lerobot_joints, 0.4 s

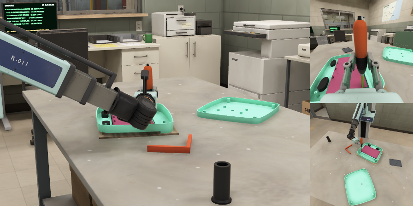R joints 5 61 54 54 106 -72 56, 651 151 153, 48 87 10, 88 -48 2, 29. Torso joints 675. Base. Camera 56 -1239 473, 40 89 -23, 91 -41 -1
{"j1.pos": 5.1, "j2.pos": 61.0, "j3.pos": 53.8, "j4.pos": 53.8, "j5.pos": 106.1, "j6.pos": -72.4, "j7.pos": 56.3, "grip.pos": 31, "t1.pos": 675.0, "forward.pos": 0.0, "left.pos": 0.0, "turn_left.pos": 0.0}

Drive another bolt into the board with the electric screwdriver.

{"j1.pos": 5.2, "j2.pos": 60.6, "j3.pos": 52.8, "j4.pos": 52.8, "j5.pos": 105.9, "j6.pos": -71.7, "j7.pos": 56.1, "grip.pos": 0, "t1.pos": 674.8, "forward.pos": 0.0, "left.pos": -0.1, "turn_left.pos": 0.0}
